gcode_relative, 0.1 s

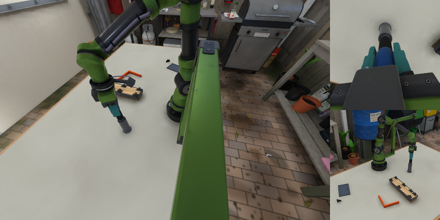R 265 193 176, 4 3 -100, 59 -81 0, 35. Camera -3 427 540, 14 -60 -78, -97 -23 0

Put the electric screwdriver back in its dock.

G91 G1 X0.1 Y0.1 Z-0.5 A0.0 B0.0 C0.0 S0.0
